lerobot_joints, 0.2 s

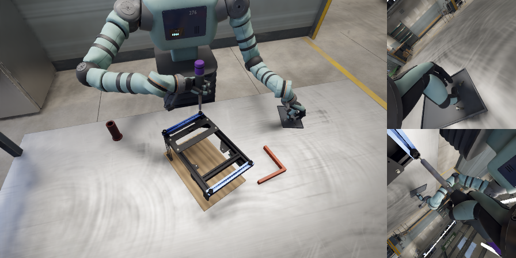R joints 61 48 -54 106 -62 47 13, 450 35 278, 48 86 -17, -87 45 -19, 0, tips 31 55 86, 16 29 61, 5 27 61. L joints 15 23 5 95 24 -114 121, 456 450 14, 14 -2 -99, -9 -100 0, 5, tips 15 -26 91, 15 -53 92, 5 -37 62. Torso joints 255. Base. Camera 993 -133 744, -63 10 -77, 20 98 -4
{"right_j1.pos": 60.8, "right_j2.pos": 48.2, "right_j3.pos": -54.1, "right_j4.pos": 105.7, "right_j5.pos": -61.6, "right_j6.pos": 46.8, "right_j7.pos": 13.1, "right_grip.pos": 0, "right_thumb_x.pos": 30.5, "right_thumb_y.pos": 54.8, "right_thumb_z.pos": 85.6, "right_index_x.pos": 16.2, "right_index_y.pos": 28.6, "right_index_z.pos": 61.2, "right_middle_x.pos": 5.2, "right_middle_y.pos": 27.4, "right_middle_z.pos": 61.0, "left_j1.pos": 14.9, "left_j2.pos": 22.5, "left_j3.pos": 5.4, "left_j4.pos": 95.5, "left_j5.pos": 23.5, "left_j6.pos": -114.3, "left_j7.pos": 120.8, "left_grip.pos": 7, "left_thumb_x.pos": 14.7, "left_thumb_y.pos": -26.4, "left_thumb_z.pos": 90.6, "left_index_x.pos": 14.8, "left_index_y.pos": -52.6, "left_index_z.pos": 91.5, "left_middle_x.pos": 5.2, "left_middle_y.pos": -36.5, "left_middle_z.pos": 62.3, "t1.pos": 255.2, "forward.pos": 0.0, "left.pos": 0.0, "turn_left.pos": 0.0}

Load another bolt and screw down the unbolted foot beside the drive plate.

{"right_j1.pos": 61.1, "right_j2.pos": 48.3, "right_j3.pos": -54.2, "right_j4.pos": 105.8, "right_j5.pos": -61.7, "right_j6.pos": 46.8, "right_j7.pos": 13.5, "right_grip.pos": 0, "right_thumb_x.pos": 28.4, "right_thumb_y.pos": 58.1, "right_thumb_z.pos": 84.0, "right_index_x.pos": 18.1, "right_index_y.pos": 37.6, "right_index_z.pos": 46.1, "right_middle_x.pos": 5.4, "right_middle_y.pos": 39.5, "right_middle_z.pos": 46.0, "left_j1.pos": 15.5, "left_j2.pos": 22.7, "left_j3.pos": 5.0, "left_j4.pos": 94.2, "left_j5.pos": 23.2, "left_j6.pos": -113.4, "left_j7.pos": 120.9, "left_grip.pos": 7, "left_thumb_x.pos": 14.7, "left_thumb_y.pos": -26.9, "left_thumb_z.pos": 90.8, "left_index_x.pos": 14.8, "left_index_y.pos": -51.8, "left_index_z.pos": 92.2, "left_middle_x.pos": 5.2, "left_middle_y.pos": -36.6, "left_middle_z.pos": 62.5, "t1.pos": 255.2, "forward.pos": 0.0, "left.pos": 0.0, "turn_left.pos": 0.0}
